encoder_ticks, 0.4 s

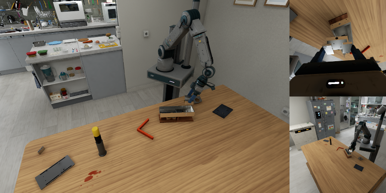R joints -58 36 8 114 -35 49 -20, 315 344 163, 23 -33 -92, 92 39 10, 85. Torso joints 572. Base. Camera 1205 577 811, -66 -47 -59, -57 82 -2
1393,2457,2138,3341,1652,2601,1820,85,572,0,0,2048

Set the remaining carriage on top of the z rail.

1439,2507,2113,3327,1548,2595,1678,75,572,0,0,2048
